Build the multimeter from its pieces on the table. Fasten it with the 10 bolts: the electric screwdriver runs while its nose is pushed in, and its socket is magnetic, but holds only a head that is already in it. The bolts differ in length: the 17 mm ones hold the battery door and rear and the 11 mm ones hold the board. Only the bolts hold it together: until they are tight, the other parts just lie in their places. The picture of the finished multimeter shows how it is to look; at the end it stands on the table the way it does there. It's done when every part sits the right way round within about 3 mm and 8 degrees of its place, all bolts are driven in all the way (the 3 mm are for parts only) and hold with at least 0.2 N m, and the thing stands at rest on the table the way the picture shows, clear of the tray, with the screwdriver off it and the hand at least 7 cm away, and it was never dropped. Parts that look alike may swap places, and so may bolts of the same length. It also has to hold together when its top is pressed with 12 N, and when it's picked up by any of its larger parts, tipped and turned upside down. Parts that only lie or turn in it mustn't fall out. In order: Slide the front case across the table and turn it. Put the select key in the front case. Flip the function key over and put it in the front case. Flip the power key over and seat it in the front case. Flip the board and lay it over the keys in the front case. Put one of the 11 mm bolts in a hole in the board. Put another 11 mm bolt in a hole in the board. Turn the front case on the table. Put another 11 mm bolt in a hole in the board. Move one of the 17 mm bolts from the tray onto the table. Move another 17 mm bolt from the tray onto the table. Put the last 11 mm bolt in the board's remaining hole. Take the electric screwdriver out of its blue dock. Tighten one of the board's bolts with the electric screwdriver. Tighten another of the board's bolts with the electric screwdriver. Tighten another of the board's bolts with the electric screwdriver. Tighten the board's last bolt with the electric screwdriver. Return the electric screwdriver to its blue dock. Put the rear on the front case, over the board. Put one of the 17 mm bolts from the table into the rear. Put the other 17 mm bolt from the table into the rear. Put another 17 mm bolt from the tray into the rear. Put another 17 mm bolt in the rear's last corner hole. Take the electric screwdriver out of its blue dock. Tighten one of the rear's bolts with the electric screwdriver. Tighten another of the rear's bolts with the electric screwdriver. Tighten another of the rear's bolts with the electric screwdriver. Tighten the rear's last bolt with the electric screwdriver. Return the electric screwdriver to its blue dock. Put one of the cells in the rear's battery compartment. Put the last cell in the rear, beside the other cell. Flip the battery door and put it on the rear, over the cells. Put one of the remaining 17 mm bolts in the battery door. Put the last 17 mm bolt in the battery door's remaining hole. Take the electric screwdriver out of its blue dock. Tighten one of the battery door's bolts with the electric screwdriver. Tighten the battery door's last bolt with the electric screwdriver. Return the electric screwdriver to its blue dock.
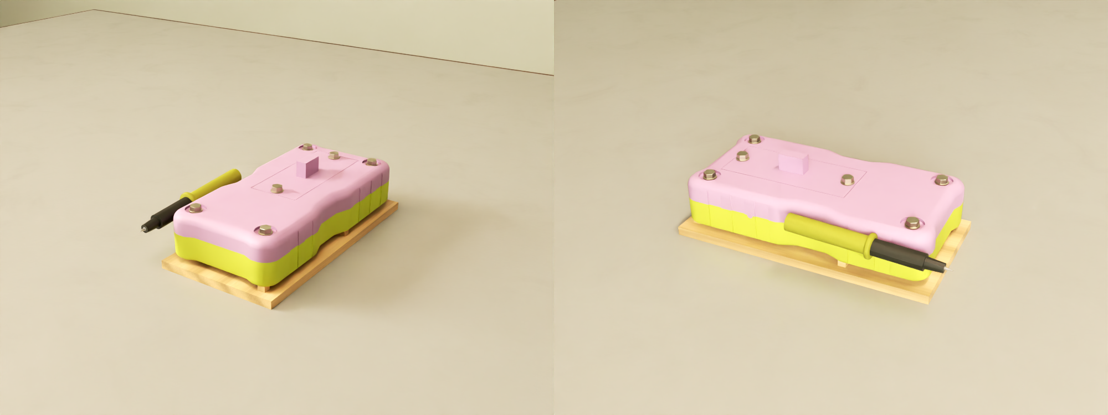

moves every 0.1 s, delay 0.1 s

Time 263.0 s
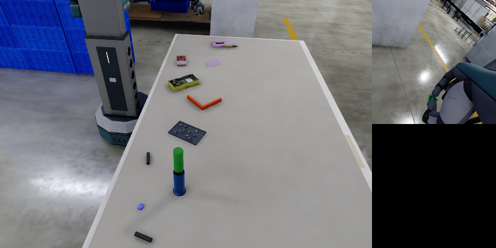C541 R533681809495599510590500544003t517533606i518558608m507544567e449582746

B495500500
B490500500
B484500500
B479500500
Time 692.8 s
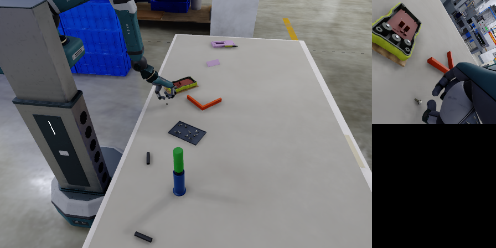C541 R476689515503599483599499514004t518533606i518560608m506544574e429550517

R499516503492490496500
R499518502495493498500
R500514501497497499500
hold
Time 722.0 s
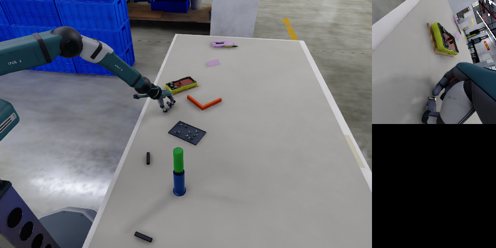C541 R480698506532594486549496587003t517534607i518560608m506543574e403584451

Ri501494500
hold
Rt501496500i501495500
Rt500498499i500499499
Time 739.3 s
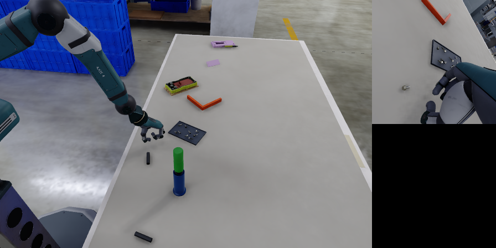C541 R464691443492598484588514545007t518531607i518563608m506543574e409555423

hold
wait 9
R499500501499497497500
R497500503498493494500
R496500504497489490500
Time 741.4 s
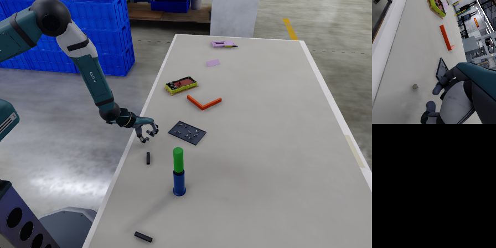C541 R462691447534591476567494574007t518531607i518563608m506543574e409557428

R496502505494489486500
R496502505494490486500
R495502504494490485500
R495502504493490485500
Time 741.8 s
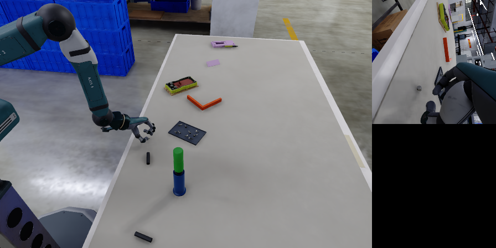C541 R461692449555580476553489584007t518531607i518563608m506543574e410562431

R496503504493491485500t500501500
R496503504493491485500t500501499i500497499m500500499
R495503505493492485500t500503498i500495498m500500497
R496502505493492484500t499500500i499500500m499500500
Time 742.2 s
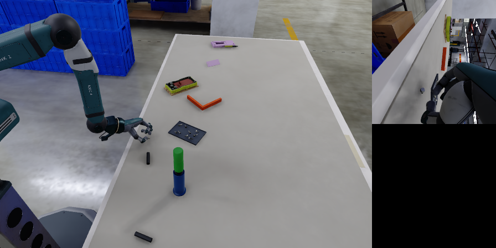C541 R460692450573564477539489592006t518532607i518562608m506543574e411570434

R496503504493493484500t500499501m500500501
R497507503494495488500i500502501m500500502
R498511503496497492500i500501500
R499509502
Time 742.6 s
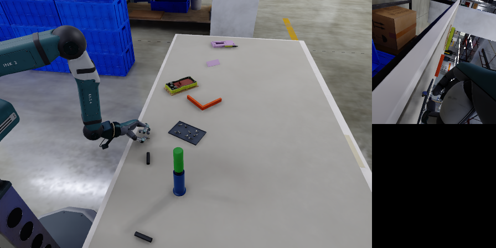C541 R459693452587545479527491596006t518532607i518562608m506543574e411579436

hold
R500501500
R500500500500500500500
hold
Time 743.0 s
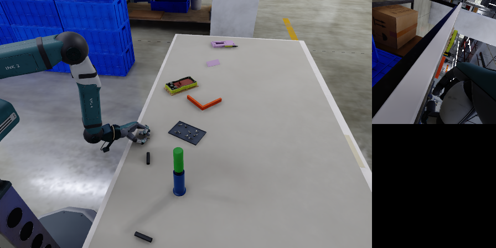C541 R459695453589542480526492596006t518532607i518562608m506543574e411583437

R500501500
R500503500
R500505500
hold
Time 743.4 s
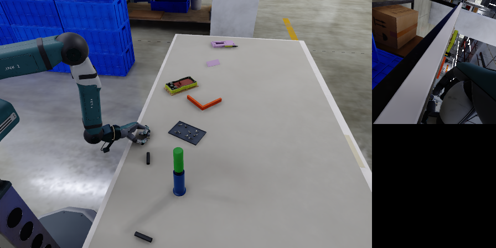C541 R459696453589542480526492596006t518532607i518562608m506543574e411584437

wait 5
Rt501505500i500495500
hold
Ri501495500
Ri501495500
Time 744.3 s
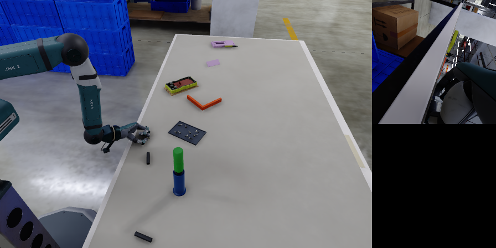C541 R459696452589542480526492596003t516534606i518560608m506543574e411584437

Ri501495500
Rt501498499i500499499
Rt501500498i500498497m500500498
Rt501502498i500497497m500500497
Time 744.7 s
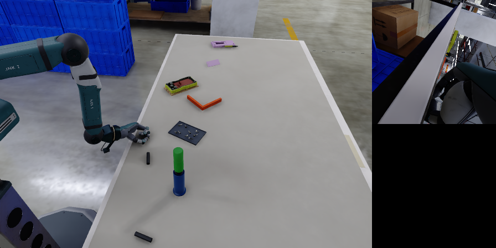C541 R459696453589542480526492596000t517535606i519556609m506543574e411584437

Rm500500497
Rm500500497
Rt501503499i500497499m500500497
Ri500497500m500500497
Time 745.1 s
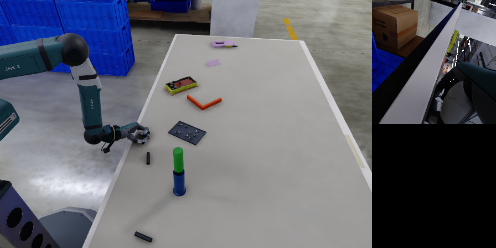C541 R459696453589542480526492596000t517535605i519555607m506543571e411585437

Rt501502500m500500497
Rm500500497
Ri501497499m500500497
Rt501501500m500501498
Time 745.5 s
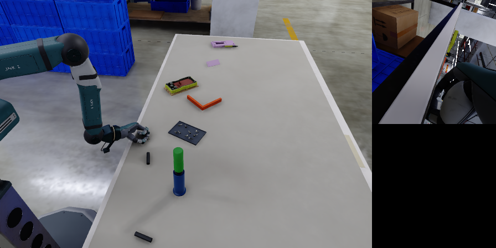C541 R459696453589542480526492596000t517538605i519554607m507544567e411584437

hold
Rt500502500i500497499
hold
Ri500497499m500500499
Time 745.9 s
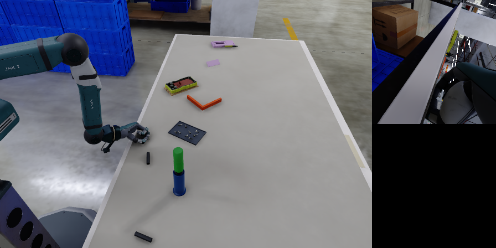C541 R459696453589542480526492596000t518538605i519553607m507544565e411584437

Rt501502499
Ri501496499
Rt501503499
R500500500
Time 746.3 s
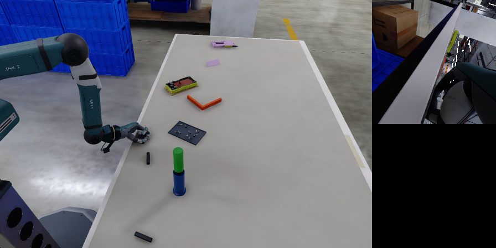C541 R459696453589542480526492596000t517538605i519553607m507544564e411584437

R500494500
R500487500
R500484500503502504500
R500486500507504509500
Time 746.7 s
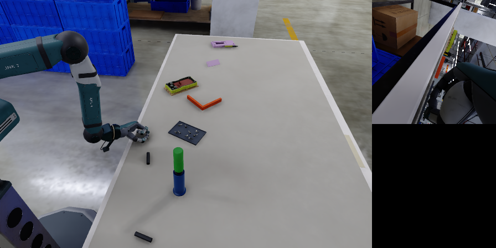C541 R459694453588542480526492596000t518538606i520552608m507544564e411582437

R501490499509506512500m500500501
R501494499510507513500
R501496500510507514500
R501497500510508514500
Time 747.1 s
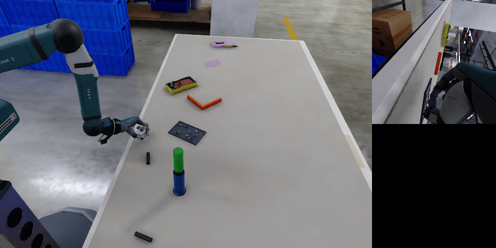C541 R459690452581555480533486593000t518538606i520552608m507544564e410572436

R501496500510508513500
R501496499510509513500
R501497499510509513500
R501497500510509513500
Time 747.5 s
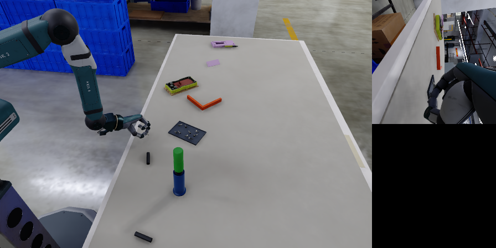C541 R458689452565574482548480585000t518538606i520552608m507544565e409565434

R501497500509510513500
R501497499509510513500
R501497499509510513500
R501497500509511513500
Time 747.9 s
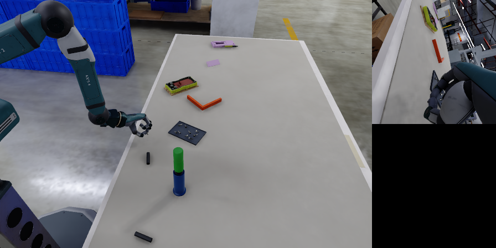C541 R458689452547587485563479575000t518538606i520552608m507544565e408560432

R501497500509511512500
R501498499508511512500
R501498499508512512500
R501498499508512512500
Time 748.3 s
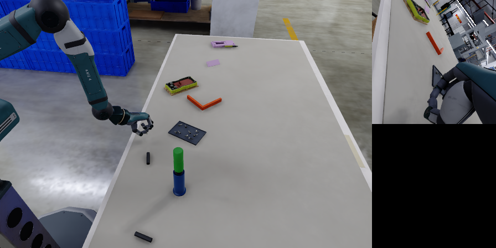C541 R458688452531594490576481563000t518538606i520552608m507544565e407555430

R501498499507512511500
R502498499507512511500
R501498499506511510500
R501499499505509508500
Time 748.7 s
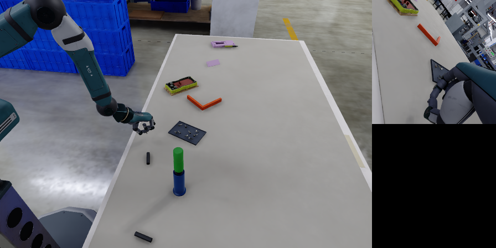C541 R457687452512599498589490545000t518538606i520552608m507544565e406552428

R500499499503506504500
hold
hold
hold
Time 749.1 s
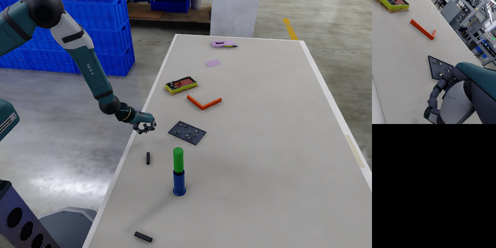C541 R457687452505600503593495536000t518538606i520552608m507544565e406551428

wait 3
R501496501t501502499i500498499m500500501
R502482502i500499499
R506473508500499500500m500500502
R517479523500497499500t500501500i500499500m500499503
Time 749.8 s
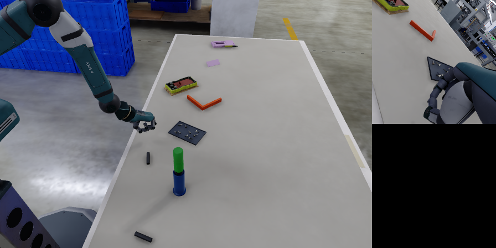C541 R458684452505600502593494536000t518538606i519552608m507544565e405549427

R527491536501495498500m500499503
R532499542501495498500i500499500m500500503
R532499543501495498500
R532499544501495498500m500500502
